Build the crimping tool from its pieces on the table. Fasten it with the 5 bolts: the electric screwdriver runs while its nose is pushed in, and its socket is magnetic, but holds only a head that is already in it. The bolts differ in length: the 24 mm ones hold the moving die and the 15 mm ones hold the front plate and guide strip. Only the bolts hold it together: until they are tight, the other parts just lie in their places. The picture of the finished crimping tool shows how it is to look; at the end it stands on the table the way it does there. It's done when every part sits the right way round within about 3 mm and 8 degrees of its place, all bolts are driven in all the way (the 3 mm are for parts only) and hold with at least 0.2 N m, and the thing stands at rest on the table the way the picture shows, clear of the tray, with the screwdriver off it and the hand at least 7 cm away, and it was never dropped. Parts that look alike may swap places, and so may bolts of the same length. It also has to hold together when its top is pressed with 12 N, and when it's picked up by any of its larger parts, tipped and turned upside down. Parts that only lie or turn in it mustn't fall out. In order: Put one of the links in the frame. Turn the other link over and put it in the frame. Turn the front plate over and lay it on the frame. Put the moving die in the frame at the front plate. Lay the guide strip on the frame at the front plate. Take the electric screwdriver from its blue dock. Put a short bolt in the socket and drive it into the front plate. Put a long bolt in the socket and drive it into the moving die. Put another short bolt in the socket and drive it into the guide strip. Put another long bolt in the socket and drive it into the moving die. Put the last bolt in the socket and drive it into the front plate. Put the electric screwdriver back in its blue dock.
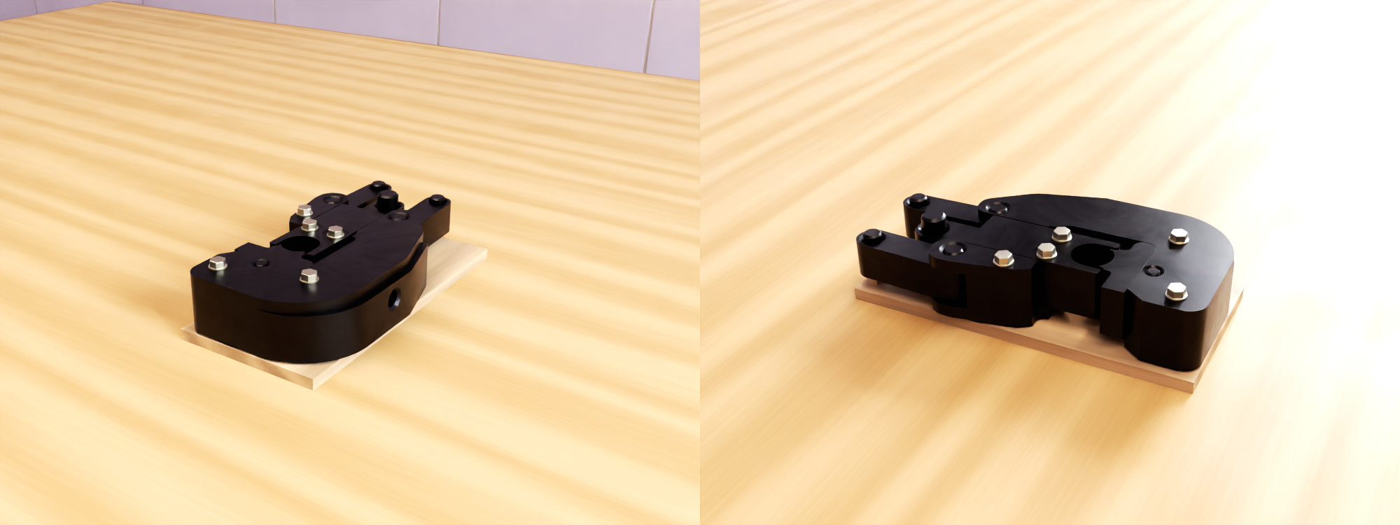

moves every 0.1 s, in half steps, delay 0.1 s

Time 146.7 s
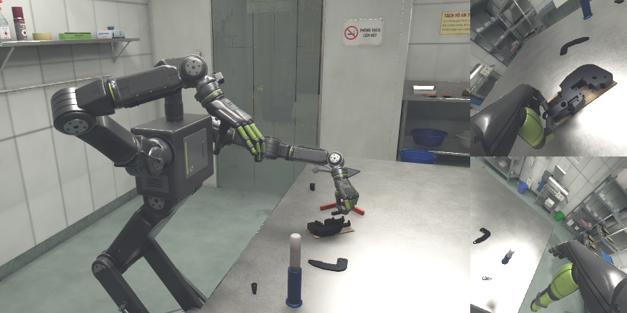C517 R502565486501600500592499461096t515488623i521606624m504606625r487607622l472604602e406536481 L605672617497600496472503596004t517468607i518442609m506455563r490457556l478458551e536618675

L496508499500496502500
L496506499
hold
hold
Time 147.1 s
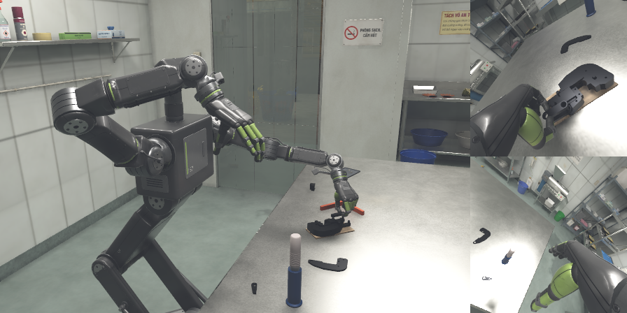C517 R502565486501600500592499461096t515488623i521606624m504606625r487607622l472604602e406536481 L605673617496600496470503595004t517468607i518442609m506455563r490457556l478458551e535619675

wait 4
Lt499494496
hold
hold
Lt500494497
hold
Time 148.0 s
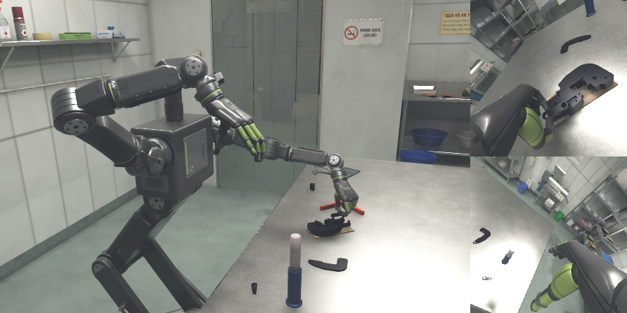C517 R502565486501600500592499461096t515488623i521606624m504606625r487607622l472604602e406536481 L605673617496600496471503596004t517468607i518442609m506455563r490457556l478458551e535619675

hold
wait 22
Lt501494497
hold
hold
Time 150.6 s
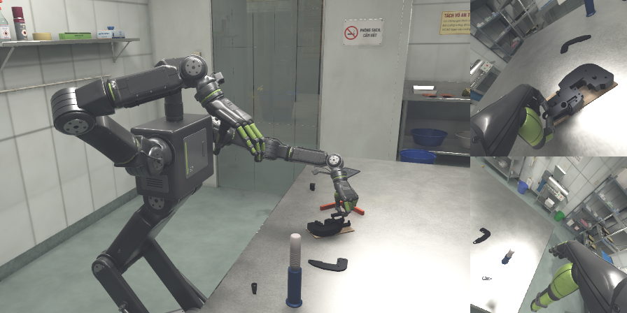C517 R502565486501600500592499461096t515488623i521606624m504606625r487607622l472604602e406536481 L605673617496600496471503596004t517468607i518442609m506455563r490457556l478458551e535619675

hold
hold
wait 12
L500498500500498500500
L500500500500494500500
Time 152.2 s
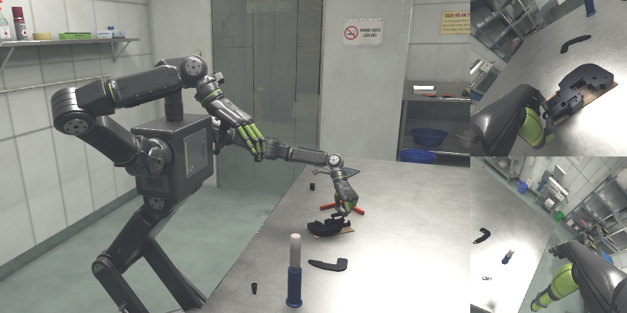C517 R502565486501600500592499461096t515488623i521606624m504606625r487607622l472604602e406536481 L605673617496600496470503595005t517468607i518442608m506455563r490457556l478458551e535619675

L500502500500494500500
L498502500
L498504500502500498500
L498506500503500495500
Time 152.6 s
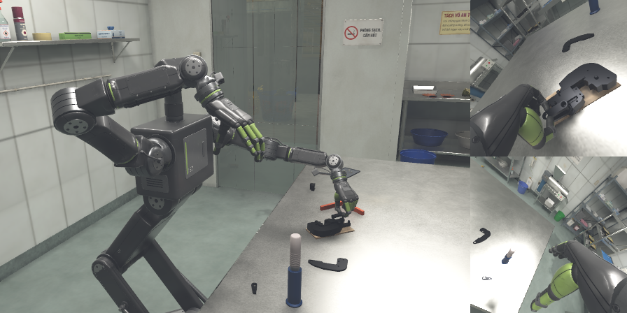C517 R502565486501600500592499461096t515488623i521606624m504606625r487607622l472604602e406536481 L605674617497600496468503595005t517468607i518442608m506455563r490457556l478458551e535619675

L498506500504500491500
L498504500503500487500
L498504500502500489500
L498506500
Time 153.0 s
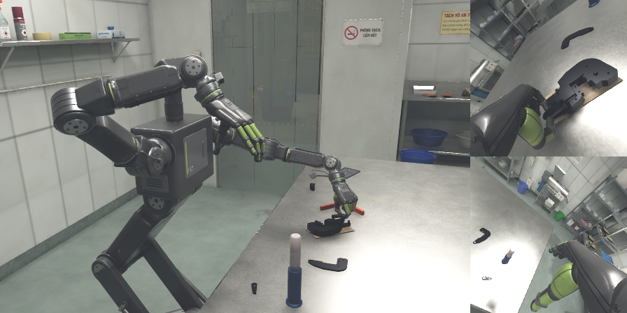C517 R502565486501600500592499461096t515488623i521606624m504606625r487607622l472604602e406536481 L605676617504600498468503595005t517468607i518442608m506455563r490457556l478458551e533620678

L498508500
L498508500
L498498500
hold
L498498500
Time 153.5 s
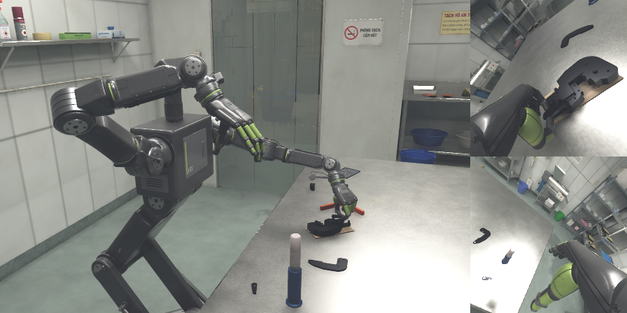C517 R502566486501600500592499461096t515488623i521606624m504606625r487607622l472604602e406536481 L605677617504600499468503595005t517468607i518442608m506455563r490457556l478458551e533620677

hold
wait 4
Lt500497498i501506497
Lt500499500i500501500
Lt500502500i500498500
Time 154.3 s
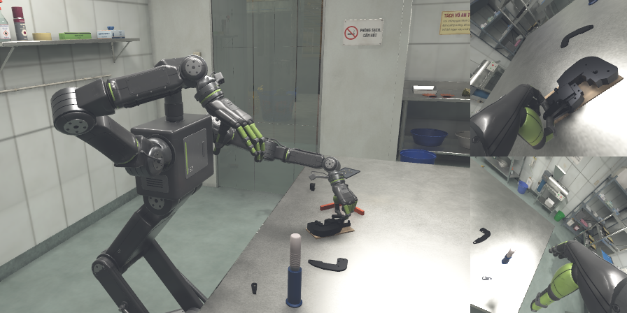C517 R502565486501600500592499461096t515488623i521606624m504606625r487607622l472604602e406536481 L605677617504600498468503595005t517468607i518442608m506455563r490457556l478458551e533620677

Lt500505501i499496500
Lt500505501
Lt500503500
Lt500499499i500497500m500501505r500502503l501502502
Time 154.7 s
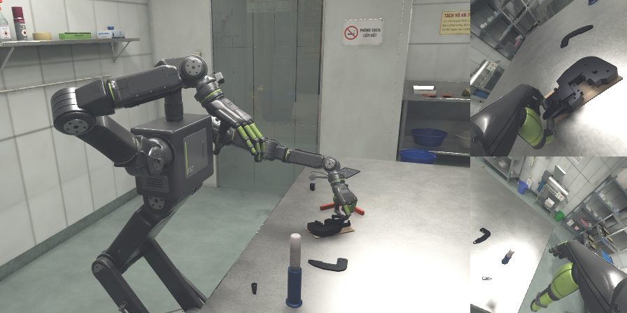C517 R502566486501600500592499461096t515488623i521606624m504606625r487607622l472604602e406536481 L605677617504600499468503595011t517473608i518438608m506455563r490457556l478458551e533620677

Lt500497498m500501506r500501503l501502505
Lm500500506r500502507l500501504
Li500500499m500500506r500500504l500501503
L498492500m500500505l500500502
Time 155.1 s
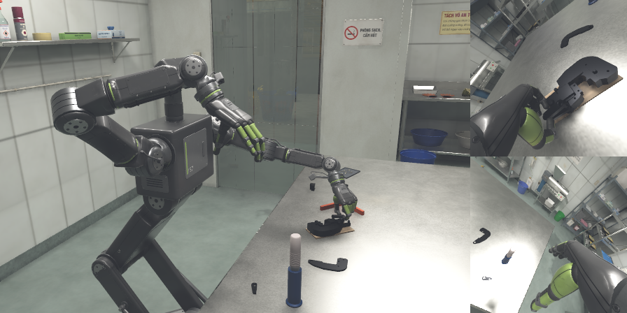C517 R502565486501600500592499461096t515488623i521606624m504606625r487607622l472604602e406536481 L605677617504600499468503595010t517471607i518436608m506456568r490459560l478460555e533620677

L498480502r500500502
L498470502m500500502l500500502
L500462500r500500502
L500468500r500500502l500500502
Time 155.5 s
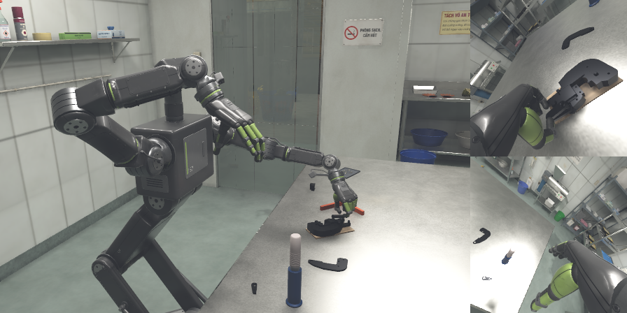C517 R502565486501600500592499461096t515488623i521606624m504606625r487607622l472604602e406536481 L605672617504600499468503595009t517470606i518436607m506456573r490459564l478461557e533618679

L500482500l501500502
L498494500r500501501
Lr500501501
hold
hold
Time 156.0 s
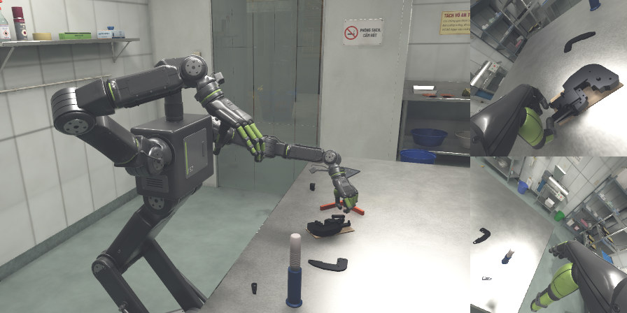C517 R502565486501600500592499461096t515488623i521606624m504606625r487607622l472604602e406536481 L605669617504600498468503595009t517470606i518436607m506456574r490460566l479461560e534617679

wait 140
L498498502500500502500
L500498502500500508500
L502498502497502515500
L505500503497502521500
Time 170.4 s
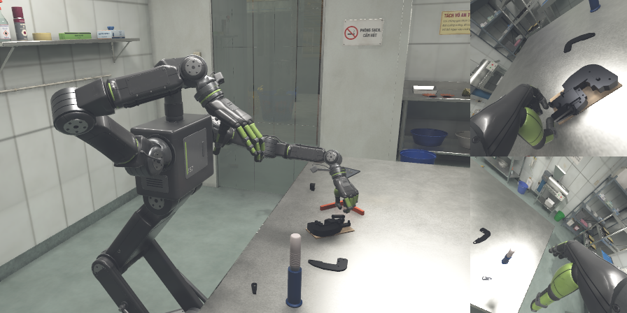C517 R502565486501600500592499461096t515488623i521606624m504606625r487607622l472604602e406536481 L606669618498600498468502595009t517470606i518436607m506456574r490460566l479461560e535617676

L503504503497502521500
L498512502496502519500
L496518501497500515500
L496518501
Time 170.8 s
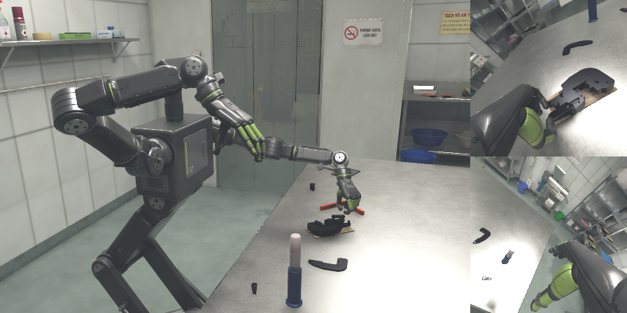C517 R502566486501600499592499461096t515488623i521606624m504606625r487607622l472604602e406536481 L605672618484599495469500595009t517470606i518436607m506456574r490460566l479461560e539617669

L496518501500500502500
L494518499
L496512499
hold
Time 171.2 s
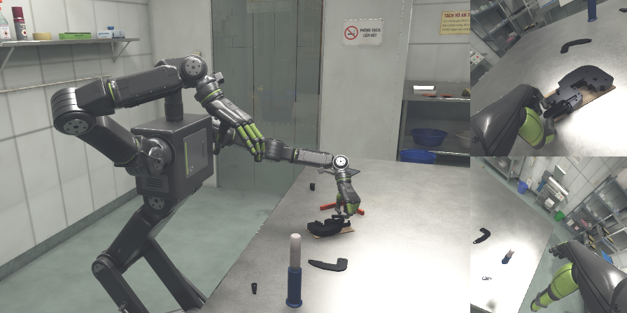C517 R502565486501600500592499461096t515488623i521606624m504606625r487607622l472604602e406536481 L605676618483598495469499595009t517470606i518436607m506456574r490460566l479461560e539619668

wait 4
Lt500498500
Lt500497499i500502499r500500499l500500499
Lt501494498i501505498m500500497r500500497l500500498
Lt501492497i501508497l500500497
Lm500500497r500500497
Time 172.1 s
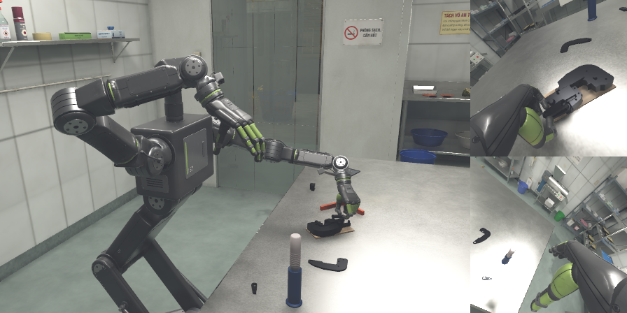C517 R502565486501600500592499461096t515488623i521606624m504606625r487607622l472604602e406536481 L605676618483598495469499595004t518466605i518439606m506456572r490460564l479461558e539619668

Lt501494498i501506498m500500497r500500497l501499497
Li501507497m500500497r500500497
Lt501493497m500500497r500500497l501499498
Li502508497m500500497r500499497l500500498
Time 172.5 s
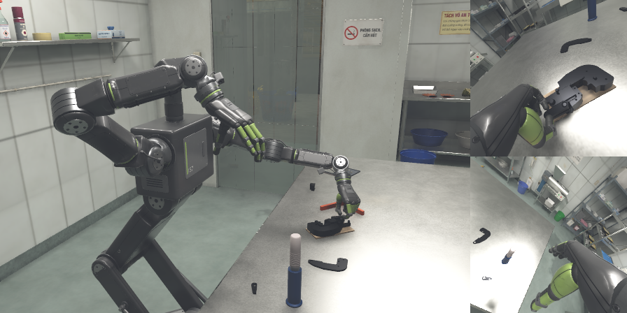C517 R502565486501600500592499461096t515488623i521606624m504606625r487607622l472604602e406536481 L605676618483598495469499595003t518466606i518439607m506456568r490460561l479460555e539619668

Lm500500497l500500498
Lm500500497r500499497l500500498
Lm500500497l500499498
Lm500499498r500499498
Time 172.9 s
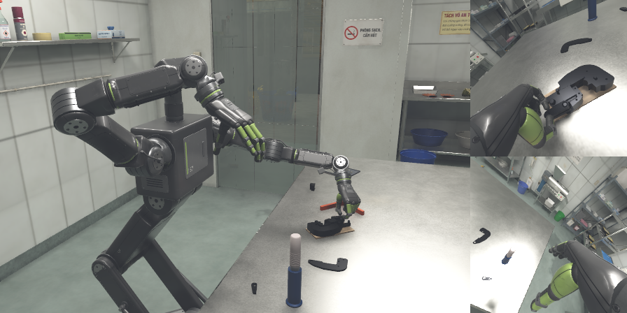C517 R502566486501600500592499461096t515488623i521606624m504606625r487607622l472604602e406536481 L605676618483598495469499595003t518466606i519439608m507456565r490459558l479460553e539619668

hold
Li500508496m500499499r500499499l500499499
Lt500493496r500499499
hold
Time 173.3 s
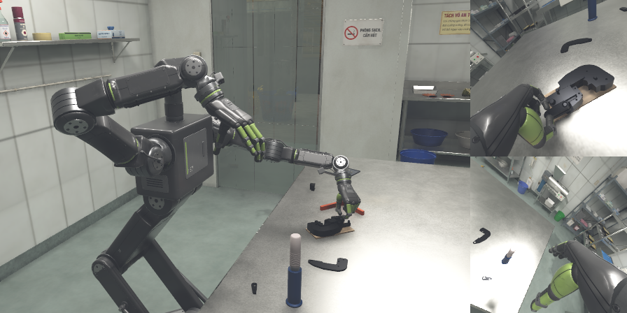C517 R502566486501600500592499461096t515488623i521606624m504606625r487607622l472604602e406536481 L605676618483598495469499595004t518466606i518439607m506455563r490458556l478458551e539619668

Lr499499500
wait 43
Lt501493497
hold
hold
hold
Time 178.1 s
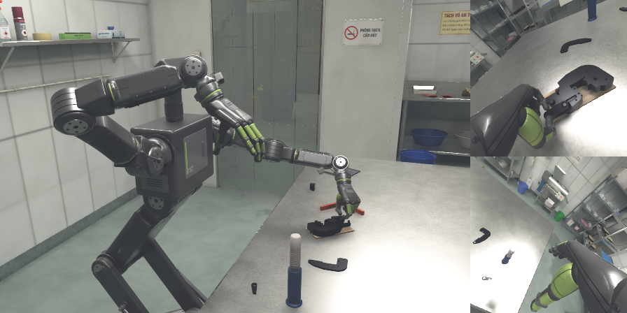C517 R502566486501600500592499461096t515488623i521606624m504606625r487607622l472604602e406536481 L605676618483598495469499595004t517466606i518439607m506455563r490457556l478458551e539619668

hold
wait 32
L498496500503500493500
L496494501505500487500
L496492501505500485500
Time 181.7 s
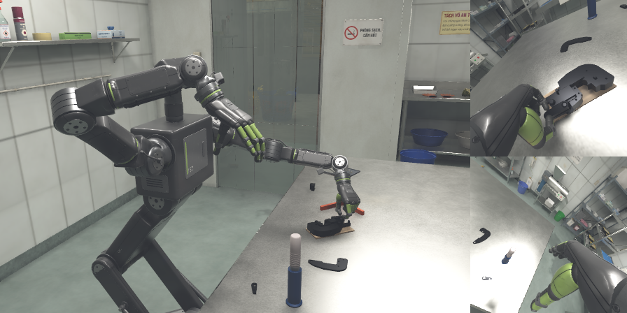C517 R502566486501600500592499461096t515488623i521606624m504606625r487607622l472604602e406536481 L605676618486599497469499595004t517466606i518440607m506455563r490457556l478458551e538619669

L496492501505500485500
L496492499505500485500
L498496498503500487500
L498498500502500491500
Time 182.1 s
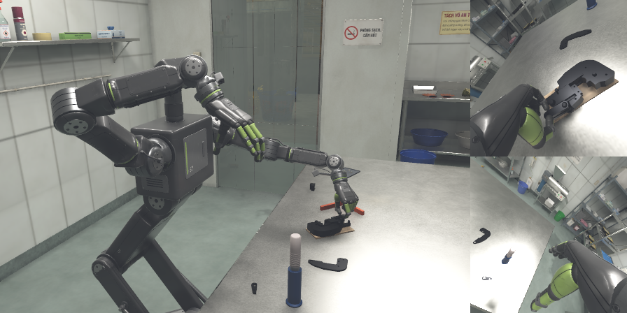C517 R502565486501600500592499461096t515488623i521606624m504606625r487607622l472604602e406536481 L605675618498600501469499595004t517466606i518440608m506455563r490457556l478458551e535619675

L500500500501500496500
L500504500
L500504500500500498500
Lt501492496
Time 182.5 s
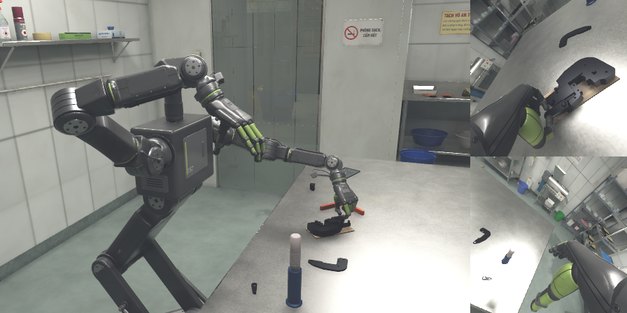C517 R502566486501600500592499461096t515488623i521606624m504606625r487607622l472604602e406536481 L605676618500600501469499595004t518466606i518440607m506455563r490457556l478458551e535620676

hold
hold
hold
hold
hold
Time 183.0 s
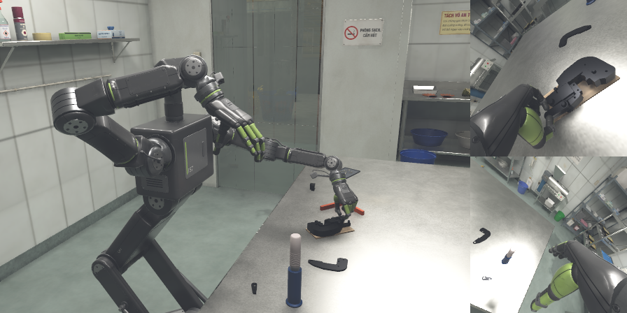C517 R502566486501600500592499461096t515488623i521606624m504606625r487607622l472604602e406536481 L605676618501600501469499595004t518466606i518440607m506455563r490457556l478458551e534620676

Lt501496498i501504498
Lt500499500i500501500
Lt500502500i500498500
Lt500504500i500496500
Lm500500501r500500501l500500501
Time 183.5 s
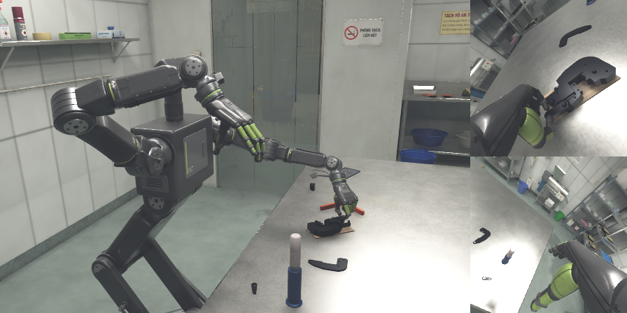C517 R502566486501600500592499461096t515488623i521606624m504606625r487607622l472604602e406536481 L605676618501600501469499595005t518467606i518439608m506455563r490457556l478458551e534620676

Lm500501505r500501502l500502504
Lm500501506r500502506l500501503
Li499500500m500500506r500501504l501502505
L498492500m500500506l500500503
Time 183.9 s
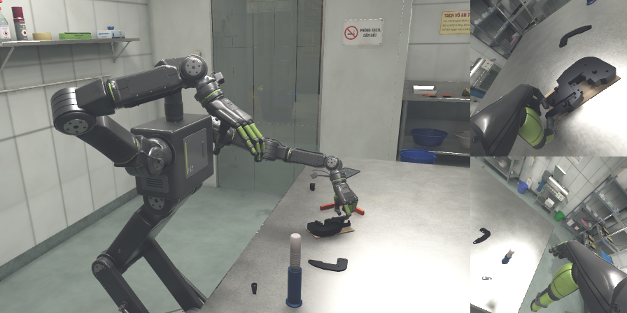C517 R502565486501600500592499461096t515488623i521606624m504606625r487607622l472604602e406536481 L605676618501600501469499595009t518470606i518436608m506456567r490458559l478459554e534620676

L498478500m500500505r500500502l500500503
L498466500m500501504l500500502
L498462500m500500502r500500502
L500470502r500500502
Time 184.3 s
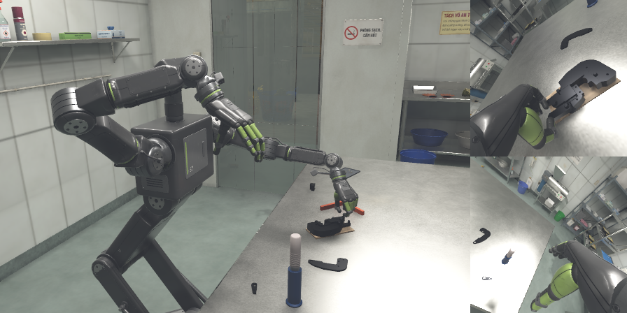C517 R502565486501600500592499461096t515488623i521606624m504606625r487607622l472604602e406536481 L605671618501600501469499595009t518470606i518436608m507457573r490459563l478460558e535618677

L500484502r500500502l501500501
hold
L498498500r500500502
Lr500501501l500501501
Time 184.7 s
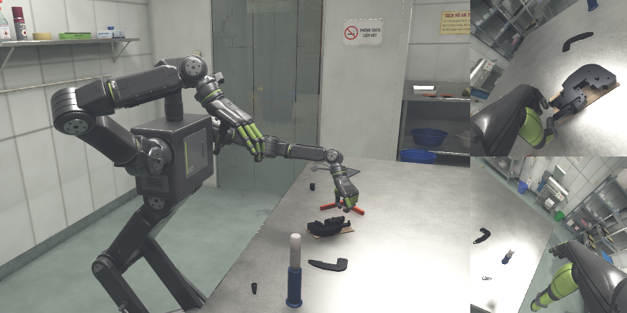C517 R502566486501600500592499461096t515488623i521606624m504606625r487607622l472604602e406536481 L605669618501600501469499595009t518470606i518436608m507456574r490459565l479460559e535617677

hold
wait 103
L496494499500502502500t499503500i499497500
L487484497499504506500
L476482495497506513500
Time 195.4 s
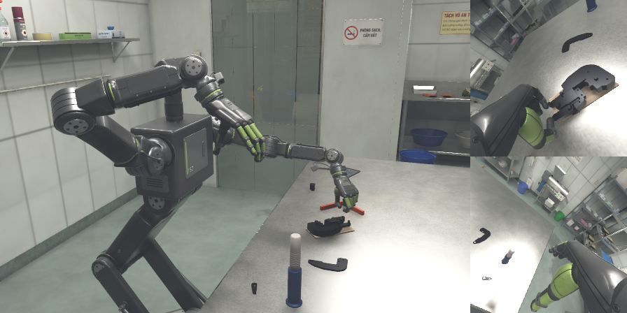C517 R502565486501600500592499461096t515488623i521606624m504606625r487607622l472604602e406536481 L604668618499600501470498595012t517472606i517434608m507456574r490460566l478461560e535617677

L464490496495510522500i500499500
L456500495494514528500
L452504494493516532500e509500484
L451508492493516532500
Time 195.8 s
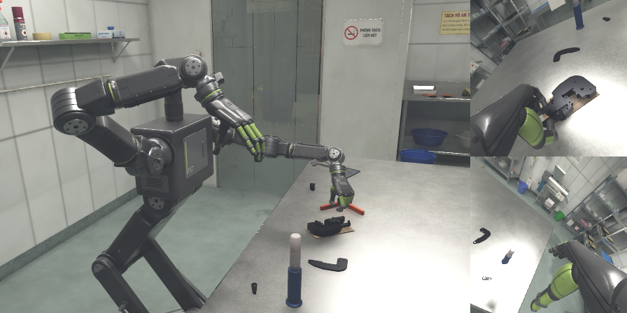C517 R502565486501600500592499461096t515488623i521606624m504606625r487607622l472604602e406536481 L596667617483598498478498598013t517473606i517433608m507456574r490460566l478461560e536617676

L453508490492516530500
L457506491494514528500
L466504493497510521500
L477502497497506513500
